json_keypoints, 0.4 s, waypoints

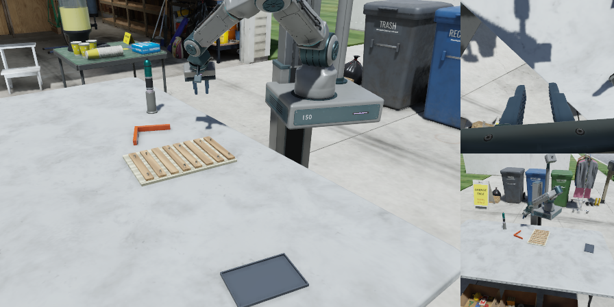R -82 -396 133, -48 9 -87, -11 -99 -5, 30. Base. Camera 1304 -560 556, -88 17 -44, 20 98 0
{"arm": {"points": [-24.2, -407.5, 238.1, -79.1, -371.4, 134.6, -84.7, -420.9, 132.3]}, "base": [0.0, 0.0, 0.000]}

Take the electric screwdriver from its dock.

{"arm": {"points": [-58.9, -435.3, 372.6, -104.6, -398.9, 264.9, -112.1, -448.2, 263.0]}}
